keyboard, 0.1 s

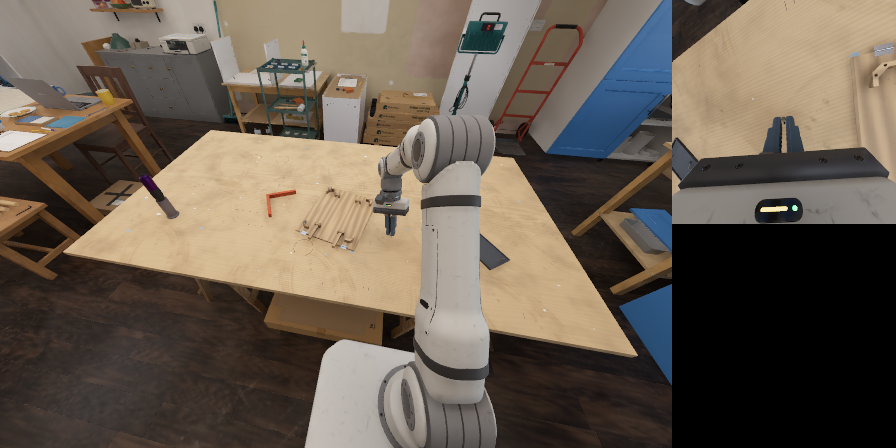R 195 610 514, 9 90 -43, -87 28 41, 6. Base. Head 10 48. Camera 675, 0 74 67, 100 0 0

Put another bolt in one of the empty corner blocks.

> a18 r2 w3 k2 q1 j3 x6
